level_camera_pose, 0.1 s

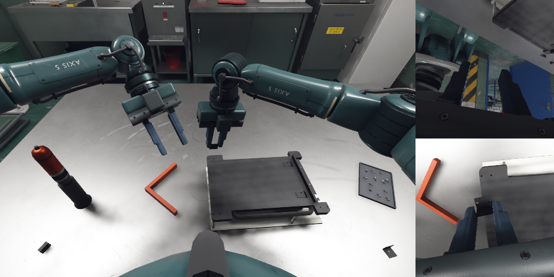R 19 394 394, -13 99 -2, 97 13 19, 23. L -76 312 304, 44 71 -55, 84 -11 53, 39. Base. Head 0 44. Camera 1322, 0 69 72, 100 0 0
R505599348487599498597513519023 L481578326544571445584489553039 B500500500 E500500

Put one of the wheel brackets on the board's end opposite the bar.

R503604352498600501600502508019 L475576325540577451591472531036
